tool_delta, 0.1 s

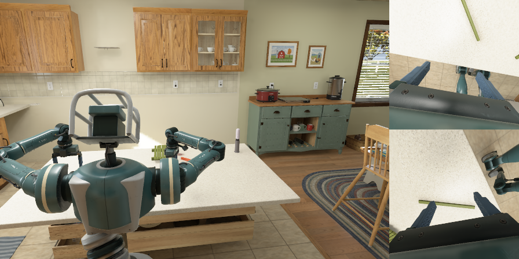R -126 616 1296, 0 100 0, -21 0 -98, 90. L -664 560 1170, 0 100 0, 99 0 12, 110. Base. Camera 1568, 0 29 96, 100 0 0

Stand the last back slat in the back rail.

R484497511501500540500 L500500500 B500500500
